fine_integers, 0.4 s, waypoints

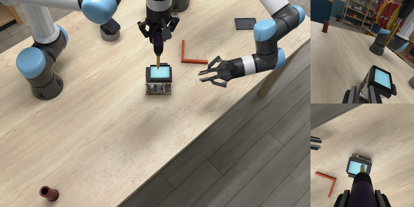R 441 -54 416, 0 0 -100, -42 -91 -1, 35. L 584 73 207, -55 -78 -30, -82 43 38, 17. Camera 916 -481 1163, -34 30 -89, 66 75 0
44142,-5414,41625,-30627,6754,-21,3546,58401,7332,20687,11937,-14735,3687,1700

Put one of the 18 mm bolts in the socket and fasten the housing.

37286,-4065,36370,-30572,6902,84,2339,56693,16276,19941,15926,-13703,1042,1700
